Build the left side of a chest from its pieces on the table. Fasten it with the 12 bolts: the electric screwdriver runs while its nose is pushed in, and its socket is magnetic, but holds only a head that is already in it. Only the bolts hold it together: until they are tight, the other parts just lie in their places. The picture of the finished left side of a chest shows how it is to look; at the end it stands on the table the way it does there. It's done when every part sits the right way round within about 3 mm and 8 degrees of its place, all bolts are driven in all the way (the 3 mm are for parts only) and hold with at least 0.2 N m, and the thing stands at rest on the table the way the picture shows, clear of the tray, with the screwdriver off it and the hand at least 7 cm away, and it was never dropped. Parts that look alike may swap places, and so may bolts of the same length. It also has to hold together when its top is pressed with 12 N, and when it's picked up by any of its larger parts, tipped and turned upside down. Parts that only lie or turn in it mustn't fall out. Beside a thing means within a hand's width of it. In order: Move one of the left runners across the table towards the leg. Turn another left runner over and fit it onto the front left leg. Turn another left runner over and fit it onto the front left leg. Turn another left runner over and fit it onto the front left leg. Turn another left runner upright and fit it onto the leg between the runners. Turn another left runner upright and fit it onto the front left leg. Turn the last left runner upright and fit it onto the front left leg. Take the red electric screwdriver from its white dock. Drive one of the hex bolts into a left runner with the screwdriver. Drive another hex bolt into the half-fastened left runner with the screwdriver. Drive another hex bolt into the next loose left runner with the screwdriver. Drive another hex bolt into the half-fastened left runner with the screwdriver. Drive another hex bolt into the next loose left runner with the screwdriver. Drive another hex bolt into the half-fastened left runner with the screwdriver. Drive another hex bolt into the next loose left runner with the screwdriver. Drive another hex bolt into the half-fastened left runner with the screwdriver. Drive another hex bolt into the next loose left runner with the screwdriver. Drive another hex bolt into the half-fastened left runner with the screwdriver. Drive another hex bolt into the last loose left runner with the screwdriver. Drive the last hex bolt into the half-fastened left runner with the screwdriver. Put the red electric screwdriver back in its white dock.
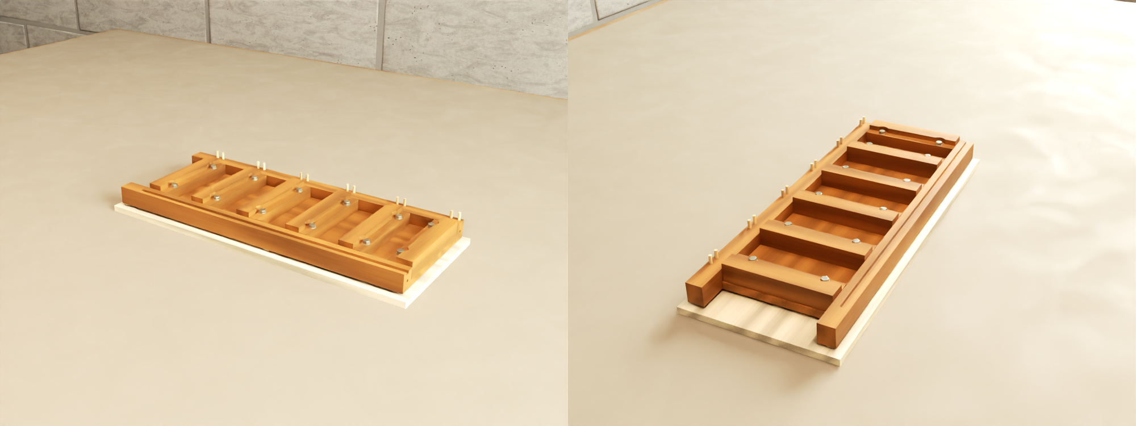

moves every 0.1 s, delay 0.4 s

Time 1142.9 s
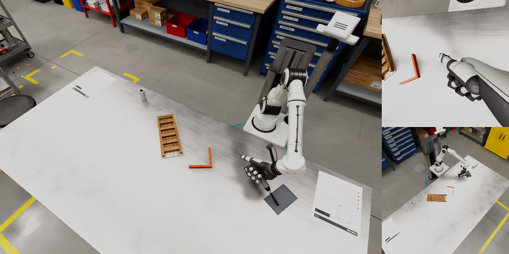C551 R565757375416549479525572565000t592636614i531554586m507551577r483552568l460554586e626663458

hold
R501499500
hold
hold
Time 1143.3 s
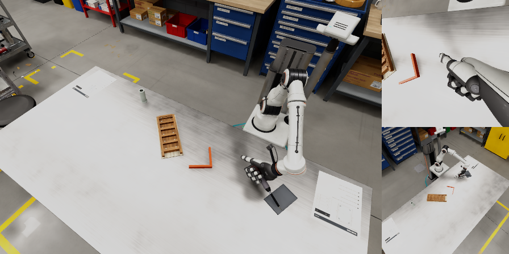C551 R566757374416549479525572565000t592636614i531554586m507551577r483552568l460554586e626664458

R500498501
hold
R500497501
R500497501
R500496500
hold
